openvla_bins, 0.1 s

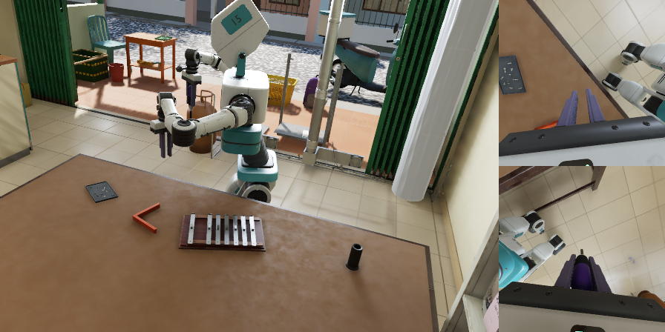R -320 -347 2105, -10 88 47, -63 -42 66, 31. L -377 -54 1751, -9 88 46, 78 -23 59, 21. Base. Camera 1703, 9 -88 -46

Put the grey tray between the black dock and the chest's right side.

127 129 127 128 127 127 41 129 129 127 128 127 127 42 128 128 121
